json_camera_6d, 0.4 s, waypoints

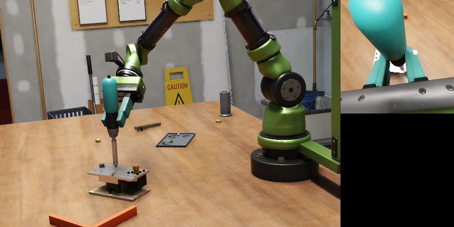R -138 16 1284, -22 79 -57, -94 -3 33, 30. Camera 455, -7 -97 -22
{"arm": {"position": [-0.138, 0.016, 1.284], "rotation": [-0.249, -0.608, -0.754, -0.942, -0.028, 0.334], "gripper": 0.030}}

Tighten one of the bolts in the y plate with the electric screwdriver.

{"arm": {"position": [-0.137, 0.022, 1.285], "rotation": [-0.251, -0.601, -0.759, -0.942, -0.027, 0.333], "gripper": 0.000}}
